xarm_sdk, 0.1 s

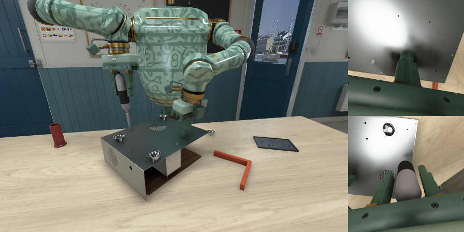R 416 -215 248, 4 0 -100, -54 -84 -2, 46. L 499 -18 119, -15 -12 -98, -57 82 -1, 0. Base. Camera 980 -120 364, -93 13 -35, 14 99 -1
right.set_servo_cartesian([415.7, -214.7, 247.9, -178.7, -2.1, -33.1])
right.set_gripper_position(353)
left.set_servo_cartesian([498.6, -17.6, 119.1, -179.3, -11.0, -145.3])
left.set_gripper_position(0)
base.move(0.0, 0.0, 0.0)

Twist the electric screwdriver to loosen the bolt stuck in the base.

right.set_servo_cartesian([418.6, -215.1, 245.4, -176.3, -2.6, -25.2])
left.set_servo_cartesian([497.4, -17.4, 111.5, -179.5, -11.3, -145.3])
